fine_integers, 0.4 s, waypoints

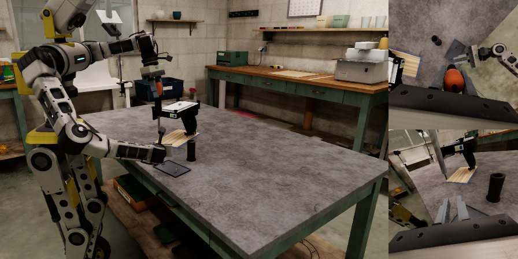R 427 -36 860, -5 96 -26, 100 5 0, 17. L 427 -5 1091, 23 -11 -97, -42 -91 0, 34. Base. Camera 567 -1196 1336, 1 95 -32, 100 -1 0
42674,-3581,85972,-13574,-14286,-10442,1731,42674,-462,109088,29918,-6538,3860,3401,0,0,0

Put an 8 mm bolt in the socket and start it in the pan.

44969,-4305,85637,-14539,-18493,-6988,1014,43573,6819,113532,30406,-4644,3927,2409,1,-1,-2
